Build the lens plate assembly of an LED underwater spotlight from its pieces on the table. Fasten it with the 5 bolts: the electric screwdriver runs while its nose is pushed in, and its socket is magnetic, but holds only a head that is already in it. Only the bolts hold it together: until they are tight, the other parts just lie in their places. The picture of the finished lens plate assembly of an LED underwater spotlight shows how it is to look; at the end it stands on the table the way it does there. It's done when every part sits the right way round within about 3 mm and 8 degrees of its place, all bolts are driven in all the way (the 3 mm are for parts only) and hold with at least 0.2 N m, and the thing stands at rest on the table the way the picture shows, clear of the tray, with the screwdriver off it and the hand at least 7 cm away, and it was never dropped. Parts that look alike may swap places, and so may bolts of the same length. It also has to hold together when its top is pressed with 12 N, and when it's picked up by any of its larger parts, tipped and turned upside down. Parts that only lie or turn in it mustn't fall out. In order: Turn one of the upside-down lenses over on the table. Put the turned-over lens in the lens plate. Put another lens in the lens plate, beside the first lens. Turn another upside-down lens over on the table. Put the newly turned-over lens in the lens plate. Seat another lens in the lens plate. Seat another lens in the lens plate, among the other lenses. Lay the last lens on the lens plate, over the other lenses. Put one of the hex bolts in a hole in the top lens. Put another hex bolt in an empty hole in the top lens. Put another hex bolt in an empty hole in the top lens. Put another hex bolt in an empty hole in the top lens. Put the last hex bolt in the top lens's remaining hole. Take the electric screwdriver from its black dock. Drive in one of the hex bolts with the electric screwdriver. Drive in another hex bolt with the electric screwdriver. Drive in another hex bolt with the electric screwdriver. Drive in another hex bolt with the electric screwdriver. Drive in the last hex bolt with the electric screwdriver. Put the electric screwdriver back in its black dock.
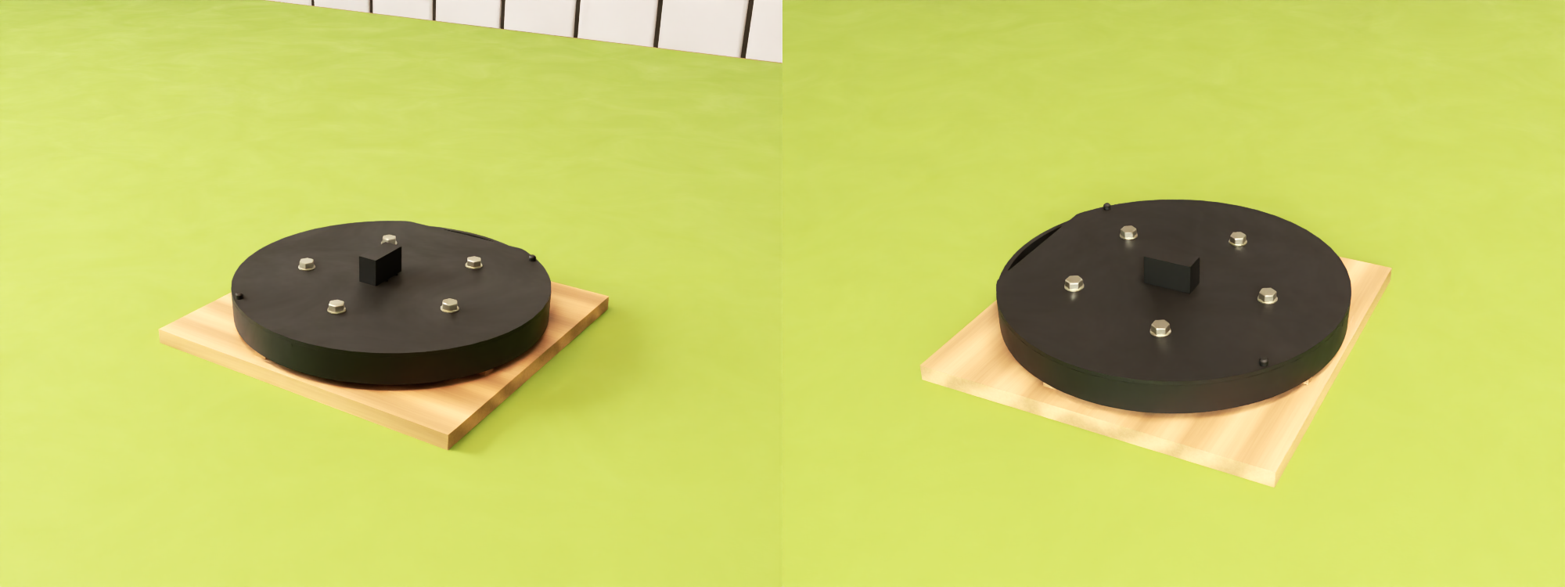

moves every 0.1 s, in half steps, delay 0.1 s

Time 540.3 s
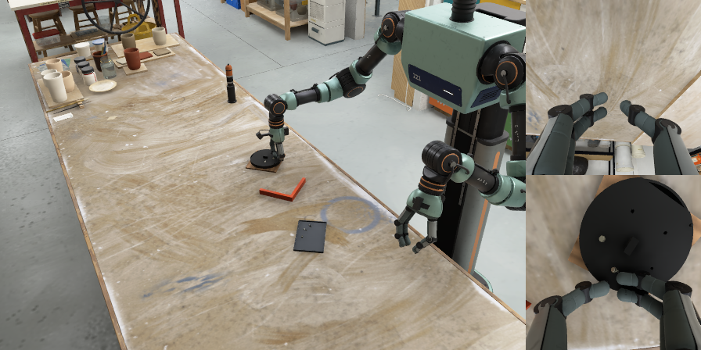C535 R498771670502600495476506597008t500487629i512512631m488512630e572705700 L579720483473593474562496422017t500518646i512484646m488484646e662707514

hold
R503496503
R503494503
R503492503
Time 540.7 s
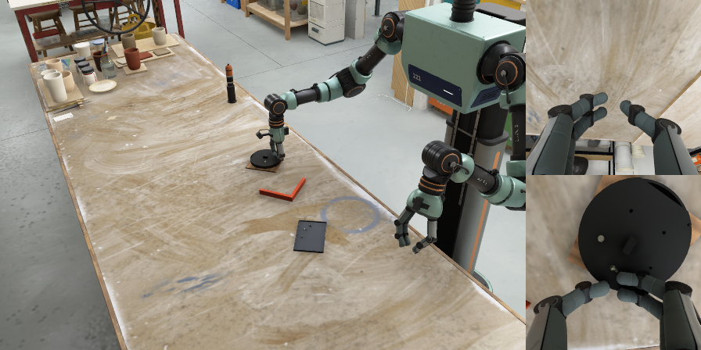C535 R498770670502600495476506597008t500487629i512512631m488512630e572705700 L579720483473593474562496422017t500518646i512484646m488484646e662707514

R503490503
R502488501
R502488501
R503490499
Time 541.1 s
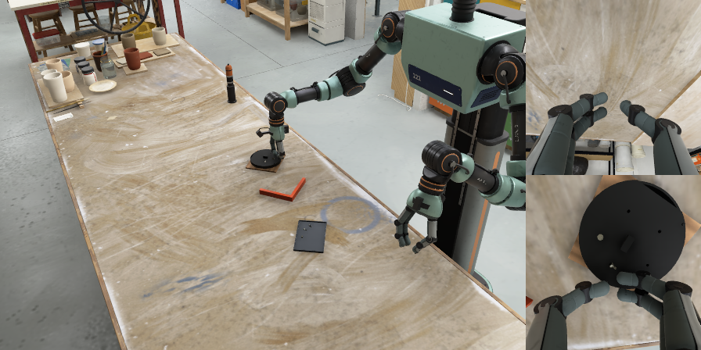C535 R498769670502600495476506597008t500487629i512512631m488512630e572704701 L579720483473593474562496422017t500518646i512484646m488484646e662707514

hold
hold
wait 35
R501502498499506502500
R497504495499514502500
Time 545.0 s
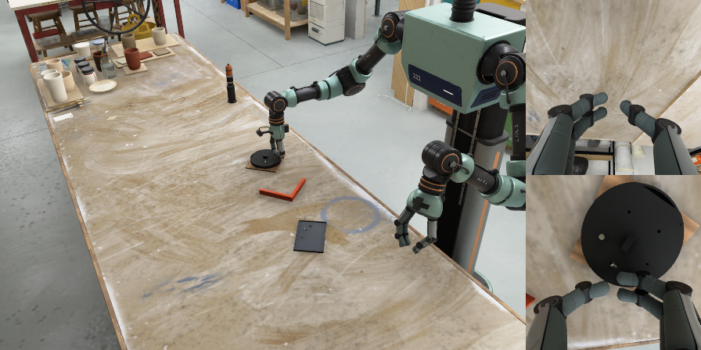C535 R498768670501600495476506597008t500487629i512512631m488512630e572704701 L579720483473593474562496422017t500518646i512484646m488484646e662707514

R498506493500518500500
R500506494500514500500
R501506496
R502504501
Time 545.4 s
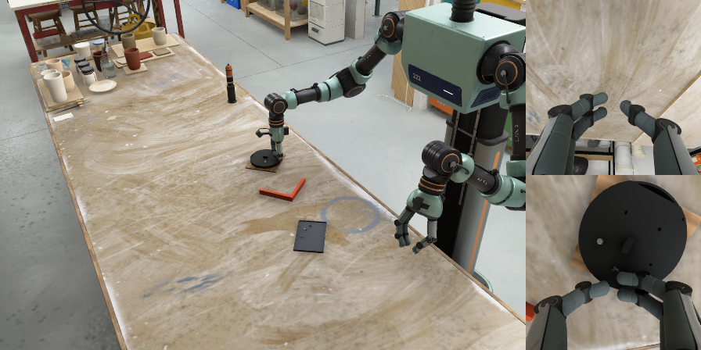C535 R498770669500600494486506599008t500487629i512512631m488512630e572705700 L579720483473593474562496422017t500518646i512484646m488484646e662707514

hold
R502500501
hold
R500500500
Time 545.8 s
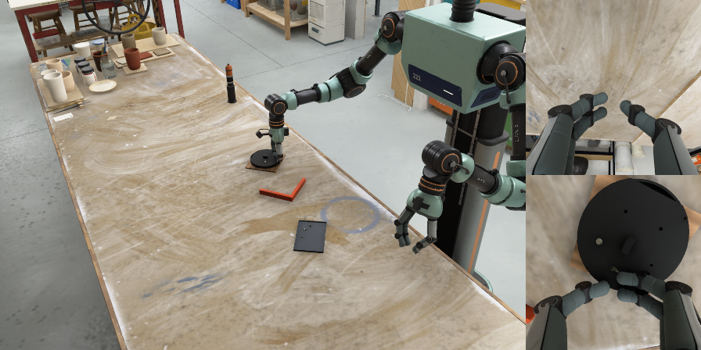C535 R498770669500600494486506599008t500487629i512512631m488512630e572705700 L579720483473593474562496422017t500518646i512484646m488484646e662707514

Ri500500499
R502500501
R502500501
hold
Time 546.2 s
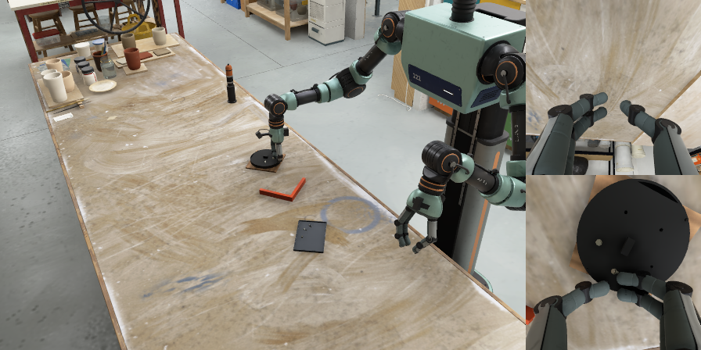C535 R498771669500600494486506599008t500487629i512512630m488512630e572705699 L579720483473593474562496422017t500518646i512484646m488484646e662707514

hold
hold
hold
R502498501
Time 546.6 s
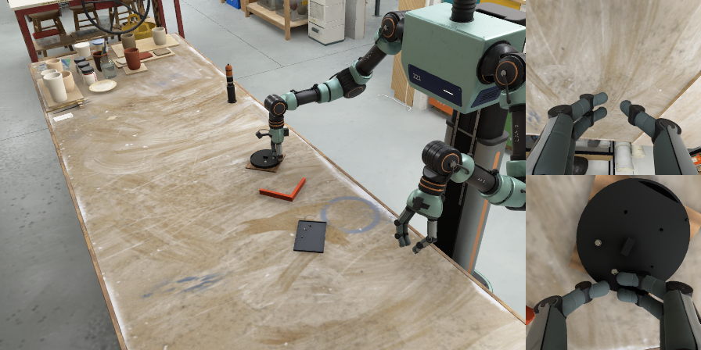C535 R498771669500600494486506599008t500487629i512512630m488512630e572705699 L579720483473593474562496422017t500518646i512484646m488484646e662707514

hold
hold
hold
hold
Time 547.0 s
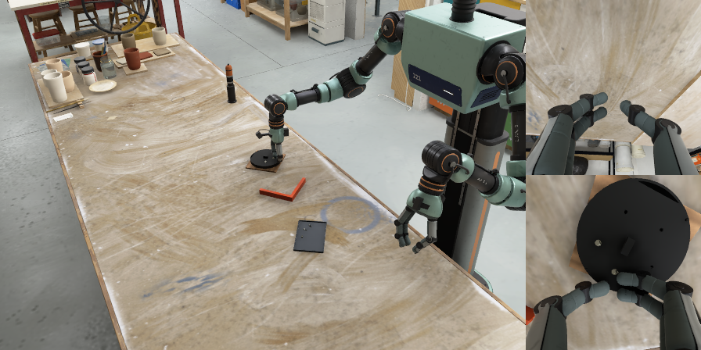C535 R498771669500600494486506599008t500487629i512512630m488512630e572705699 L579720483473593474562496422017t500518646i512484646m488484646e662707514

R504498501
hold
hold
hold
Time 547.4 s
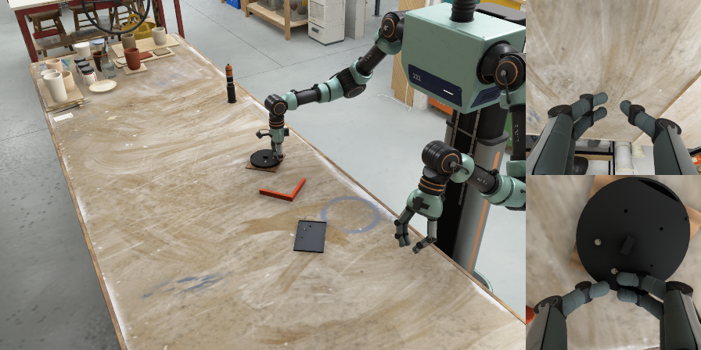C535 R498771669500600494486506599008t500487629i512512630m488512630e572705700 L579720483473593474562496422017t500518646i512484646m488484646e662707514

hold
hold
R504498501
hold
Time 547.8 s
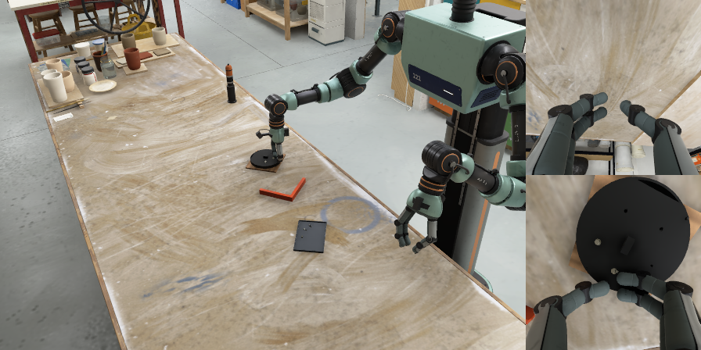C535 R498771669500600494486506599008t500487629i512512630m488512630e572705700 L579720483473593474562496422017t500518646i512484646m488484646e662707514

R503496503
hold
R503494503
R503492503
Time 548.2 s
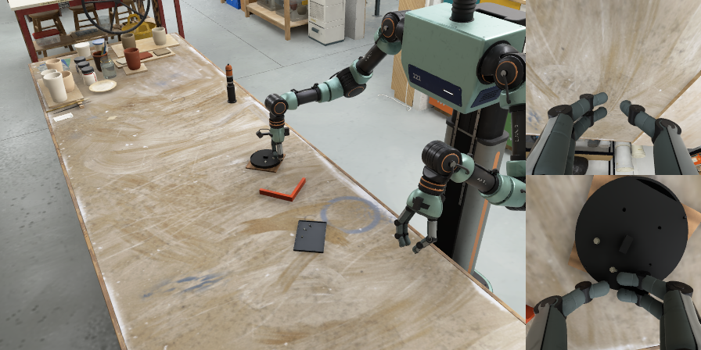C535 R498770670500600494486506599008t500487629i512512630m488512630e573705700 L579720483473593474562496422017t500518646i512484646m488484646e662707514

R503488503
R502488501
R501488498
hold
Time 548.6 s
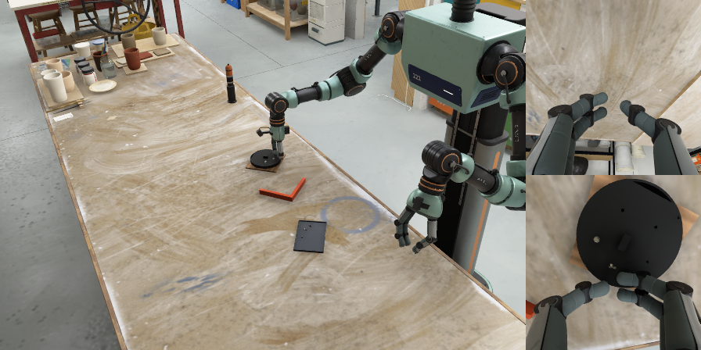C535 R498769670500600494486506599008t500487629i512512630m488512630e573704701 L579720483473593474562496422017t500518646i512484646m488484646e662707514

R502494501
hold
R502498501
hold
hold
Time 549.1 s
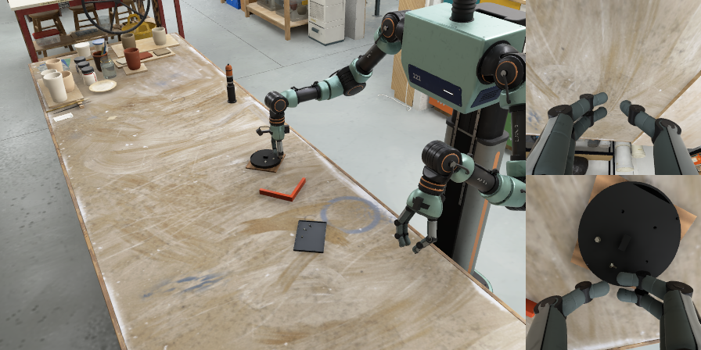C535 R498768670500600494486506599008t500487629i512512630m488512630e572704702 L579720483473593474562496422017t500518646i512484646m488484646e662707514

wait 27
R502498501500498500500
R500502500500488500500
R501506498500478500500
R501508498500480500500
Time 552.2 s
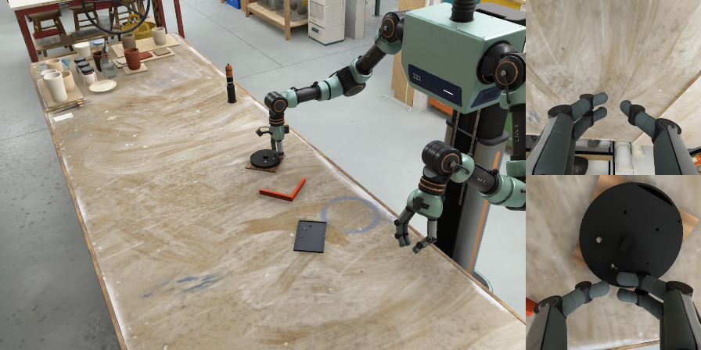C535 R498768670501600494481506598008t500487629i512512630m488512630e572704701 L579720483473593474562496422017t500518646i512484646m488484646e662707514

R501506498500490500500
R501504498
R502502501
hold
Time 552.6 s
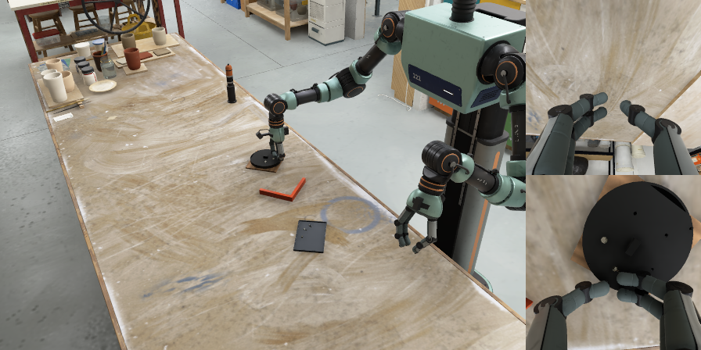C535 R498770669501600494474506596008t500487629i512512630m488512630e572705700 L579720483473593474562496422017t500518646i512484646m488484646e662707514

R501500503
hold
hold
R502500501
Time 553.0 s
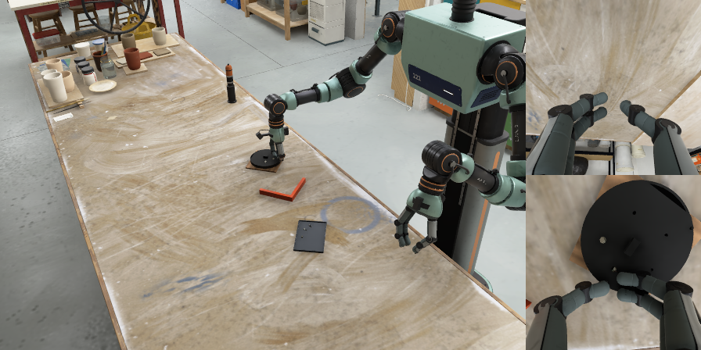C535 R498770669501600494474506596008t500487629i512512630m488512630e572705700 L579720483473593474562496422017t500518646i512484646m488484646e662707514

hold
hold
hold
R501498503
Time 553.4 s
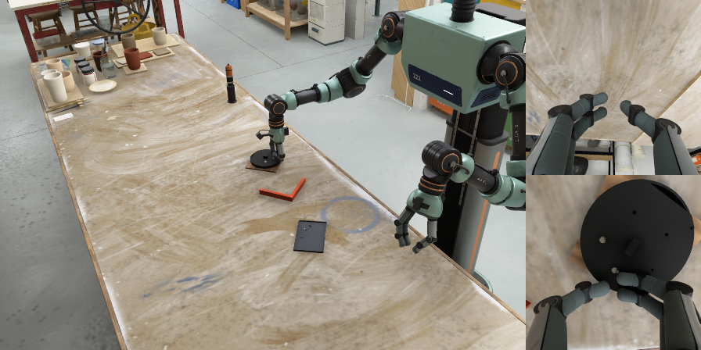C535 R498771669501600494474506596008t500487629i512512630m488512630e572705699 L579720483473593474562496422017t500518646i512484646m488484646e662707514

hold
hold
hold
hold
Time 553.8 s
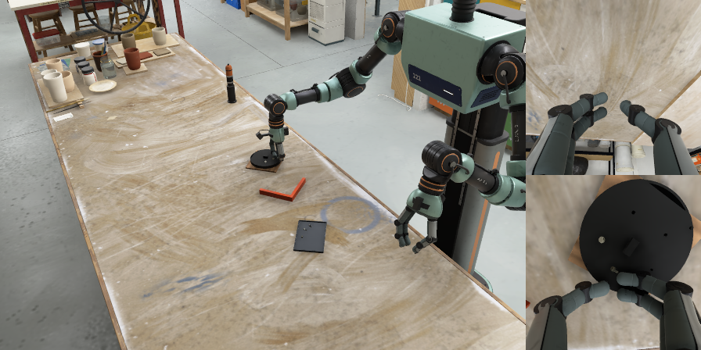C535 R498771670501600494474506596008t500487629i512512630m488512630e572705700 L579720483473593474562496422017t500518646i512484646m488484646e662707514

hold
hold
hold
hold
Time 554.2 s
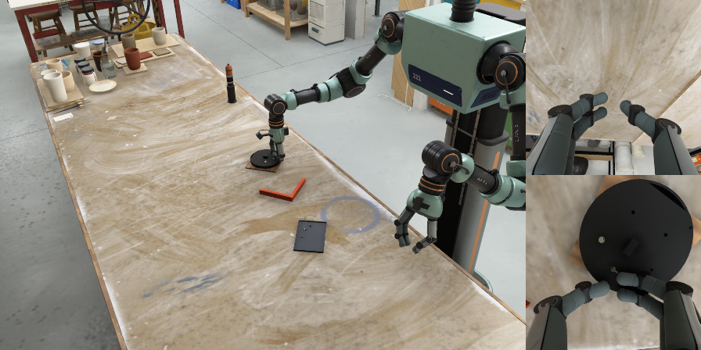C535 R498771670501600494474506596008t500487629i512512630m488512630e572705700 L579720483473593474562496422017t500518646i512484646m488484646e662707514

hold
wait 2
R504498501
hold
R503496503
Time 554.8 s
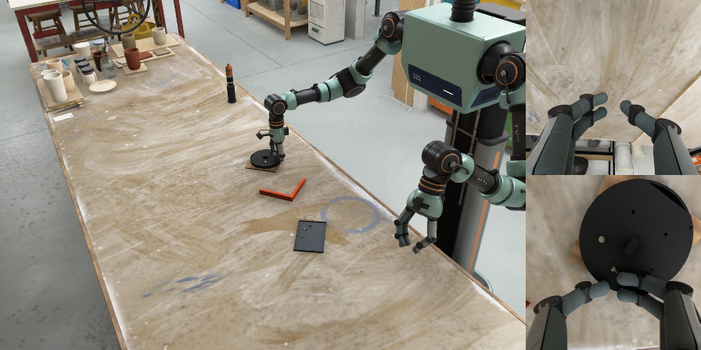C535 R498771670501600494474506596008t500487629i512512630m488512630e572705700 L579720483473593474562496422017t500518646i512484646m488484646e662707514

hold
R503496503
R503496503
R501492503
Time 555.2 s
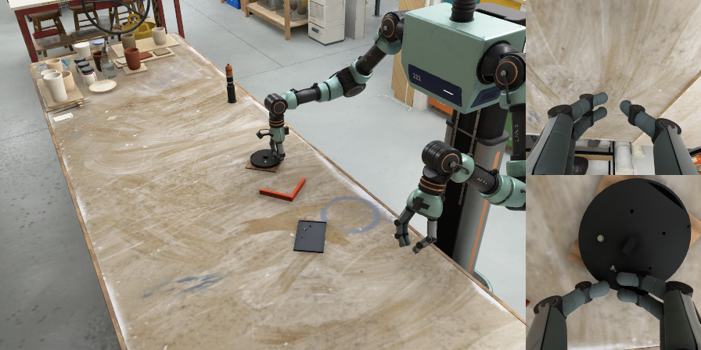C535 R498770670501600494474506596008t500487629i512512630m488512630e572705700 L579720483473593474562496422017t500518646i512484646m488484646e662707514

R502490501
R503488499
R502488501
R502488501
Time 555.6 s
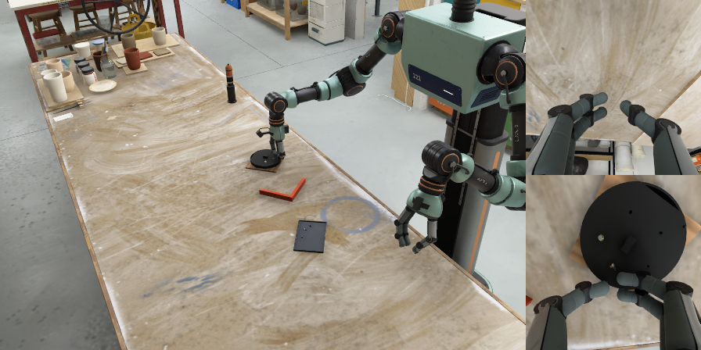C535 R498769670501600494474506596008t500487629i512512630m488512630e572704701 L579720483473593474562496422017t500518646i512484646m488484646e662707514

hold
hold
hold
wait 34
R501498498500504500500
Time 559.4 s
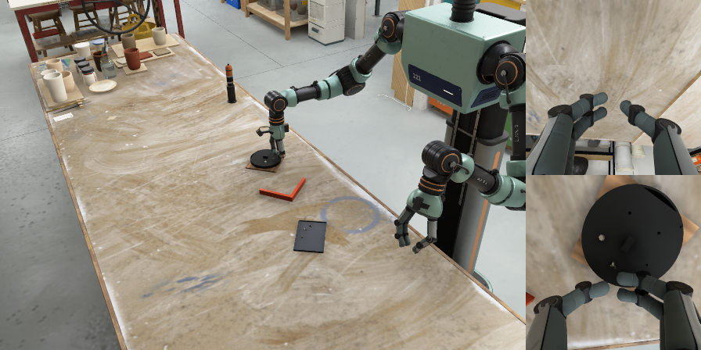C535 R498768670501600494474506596008t500487629i512512630m488512630e572704702 L579720483473593474562496422017t500518646i512484646m488484646e662707514

R499498496500514500500
R500502494500522500500
R500506494500522500500
R500508494500520500500
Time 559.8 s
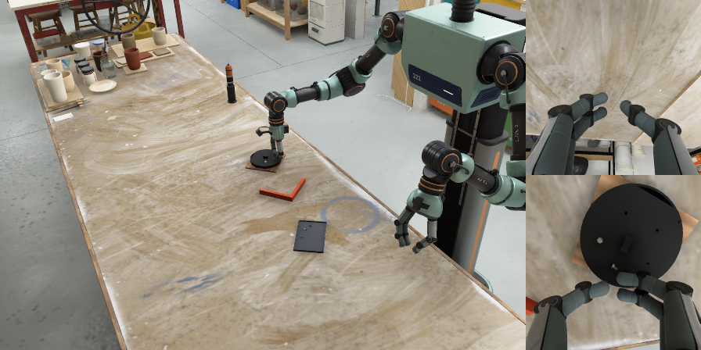C535 R498768669501600494485506599008t500487629i512512630m488512630e572704701 L579720483473593474562496422017t500518646i512484646m488484646e662707514

R499508496500516500500
R501506498
R502504501
R502502501
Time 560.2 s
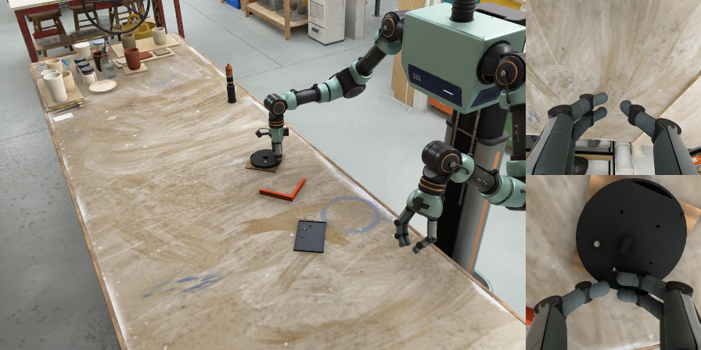C535 R498770669501600494493506600008t500487629i512512630m488512630e572705699 L579720483473593474562496422017t500518646i512484646m488484646e662707514

hold
hold
R502500501
hold
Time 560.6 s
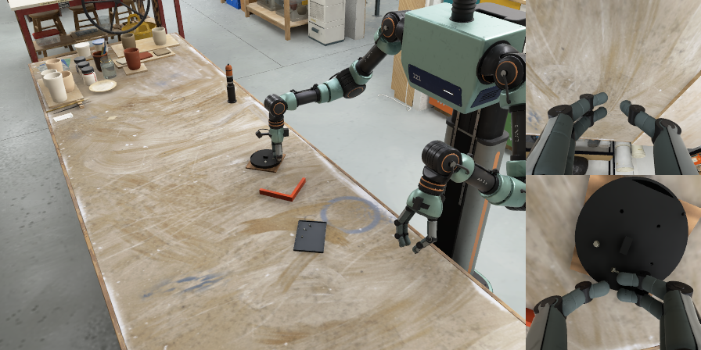C535 R498770669501600494493506600008t500487629i512512630m488512630e572705699 L579720483473593474562496422017t500518646i512484646m488484646e662707514

hold
hold
hold
R502500501
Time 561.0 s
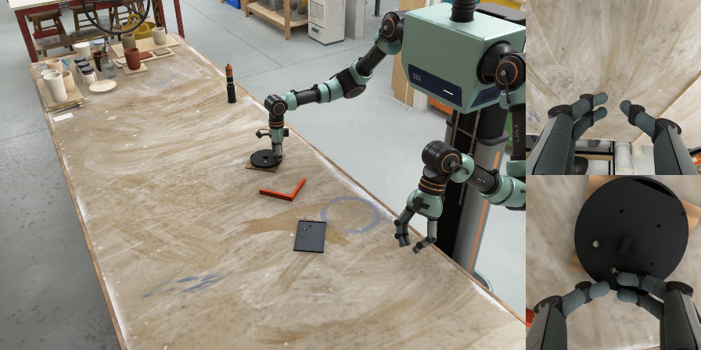C535 R498771669501600494493506600008t500487629i512512630m488512630e572705699 L579720483473593474562496422017t500518646i512484646m488484646e662707514

hold
hold
Ri500500501
hold
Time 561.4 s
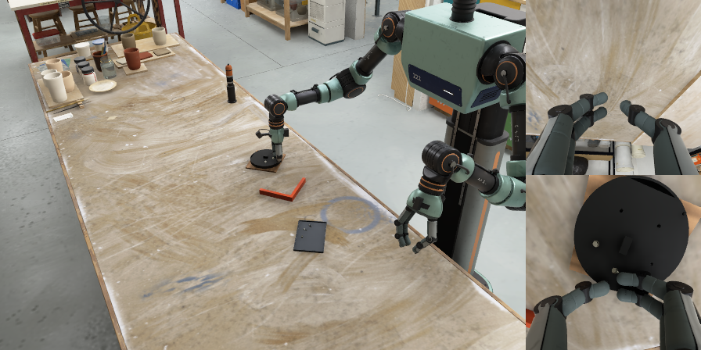C535 R498771669501600494493506600008t500487629i512512630m488512630e572705699 L579720483473593474562496422017t500518646i512484646m488484646e662707514

Rm500501501
R502500501i500499501
hold
hold
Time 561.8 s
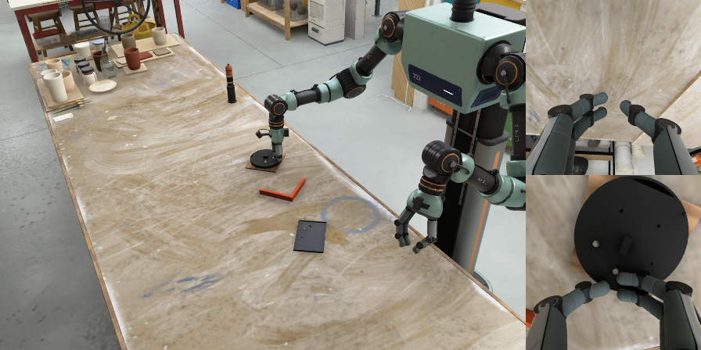C535 R498771669500600494493506600008t500487629i512512630m488512630e572705699 L579720483473593474562496422017t500518646i512484646m488484646e662707514

R504500501
hold
hold
hold
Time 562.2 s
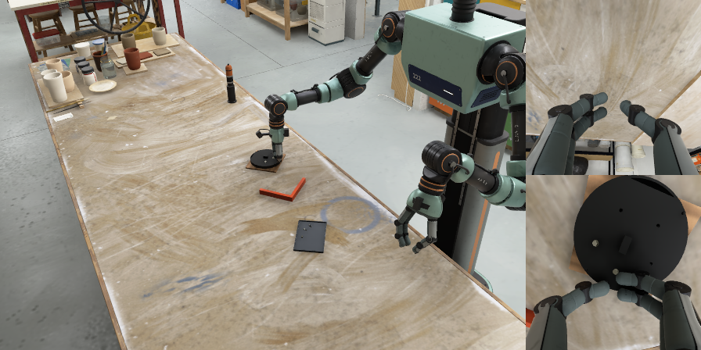C535 R498771669500600494493506600008t500487629i512511631m488512631e572705699 L579720483473593474562496422017t500518646i512484646m488484646e662707514

Ri500501500
hold
hold
R502498501i500501501
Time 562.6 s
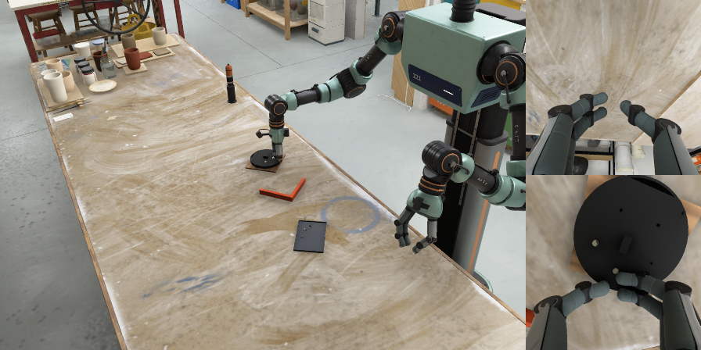C535 R498771669501600494493506600008t500487629i512512630m488512630e572705699 L579720483473593474562496422017t500518646i512484646m488484646e662707514

R503496503
hold
R503494503
R503488503
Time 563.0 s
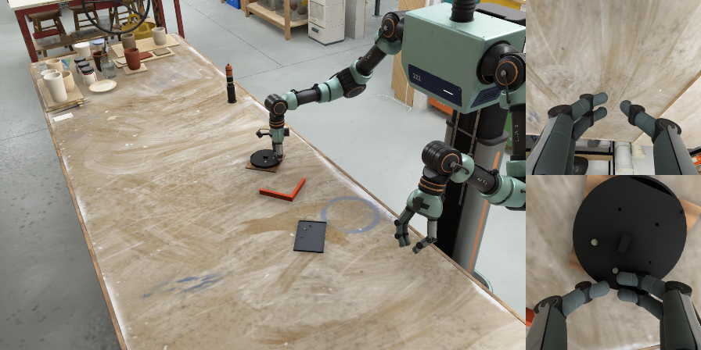C535 R498771669501600494493506600008t500487629i512512631m488512631e572705700 L579720483473593474562496422017t500518646i512484646m488484646e662707514

R504486501i500500499
R502486501
R500490500
R500494500
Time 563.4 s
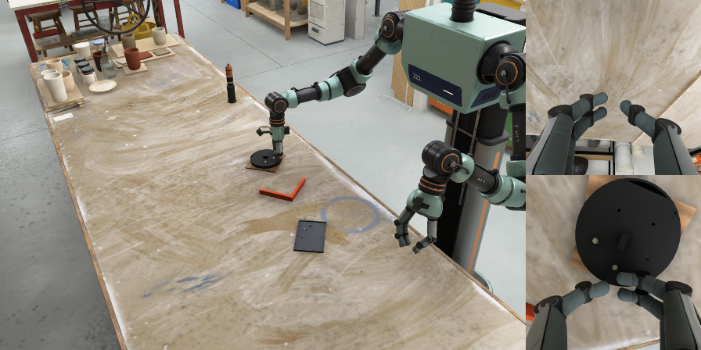C535 R498768669501600494493506600008t500487629i512512630m488512631e572705701 L579720483473593474562496422017t500518646i512484646m488484646e662707514

hold
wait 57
R502492501500502500500t500498500i500502500m500502499
R502480501
R504466495502504501500m500501500
